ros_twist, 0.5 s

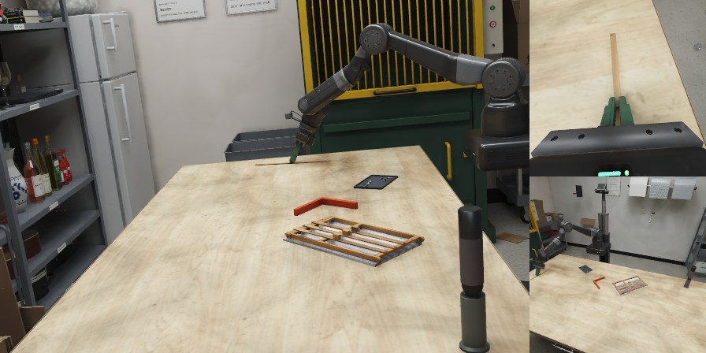R 774 -348 780, 50 -6 -87, -13 -99 0, 7. Base. Camera 596 2094 1312, 12 -96 -24, -99 -9 -11

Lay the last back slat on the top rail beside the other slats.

twist: {linear: {x: -0.036, y: -0.001, z: 0.000}, angular: {x: 0.00, y: 0.00, z: 0.00}}
gripper: {position: 0.004}
cmd_vel: {linear: {x: 0.000, y: 0.000}, angular: {z: 0.000}}
